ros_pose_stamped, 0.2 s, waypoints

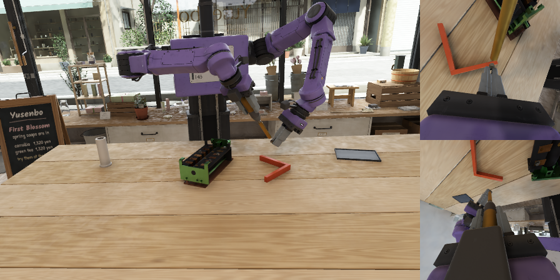R 498 71 228, -25 52 -81, -64 -72 -27, 30. L 449 179 79, -9 -58 -81, -97 -14 21, 4. Base. Camera 1412 -186 475, -93 12 -35, 14 99 -6
right_pose: {position: {x: 0.4975, y: 0.0707, z: 0.2279}, orientation: {x: -0.903, y: 0.301, z: 0.213, w: 0.218}}
right_gripper: {position: 0.0296}
left_pose: {position: {x: 0.4486, y: 0.1794, z: 0.0791}, orientation: {x: 0.740, y: -0.598, z: 0.154, w: 0.266}}
left_gripper: {position: 0.0036}
base: {forward: 0.0000, left: 0.0000, turn_left: 0.000}

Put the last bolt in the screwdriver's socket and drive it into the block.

right_pose: {position: {x: 0.4945, y: 0.0771, z: 0.2172}, orientation: {x: -0.904, y: 0.302, z: 0.212, w: 0.217}}
right_gripper: {position: 0.0000}
left_pose: {position: {x: 0.4481, y: 0.1794, z: 0.0793}, orientation: {x: 0.741, y: -0.599, z: 0.153, w: 0.261}}
left_gripper: {position: 0.0000}
base: {forward: 0.0001, left: 0.0000, turn_left: -0.001}
